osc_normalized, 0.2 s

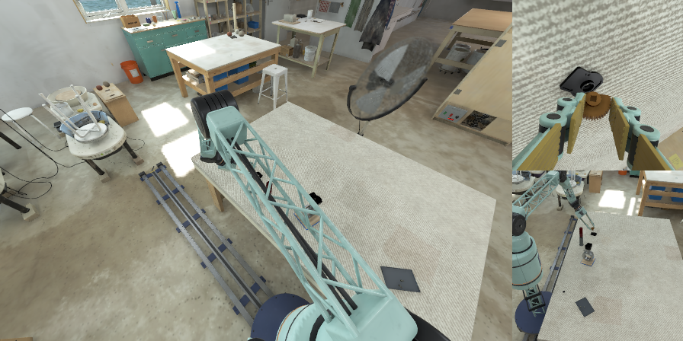R 821 421 83, 39 -61 -69, 87 0 49, 35. Base. Head 12 50. Camera 55 226 1014, 63 13 -77, 21 -98 0

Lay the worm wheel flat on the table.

[0.043, 0.059, -0.002, 0.129, -0.152, -0.109, 0.71, 0.000, 0.000, 0.000, 0.000, 0.000]
